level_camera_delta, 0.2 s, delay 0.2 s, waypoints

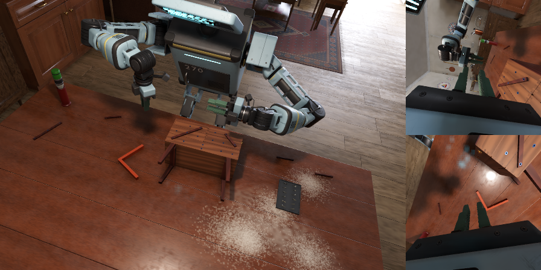R -161 783 883, -1 100 0, 50 1 -87, 18. L 100 725 850, -95 1 30, 0 100 0, 24. Base. Camera 1019, 7 73 69, 100 -9 0

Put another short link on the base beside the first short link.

R500500499500500500500 L500500500501500500500 B500462500
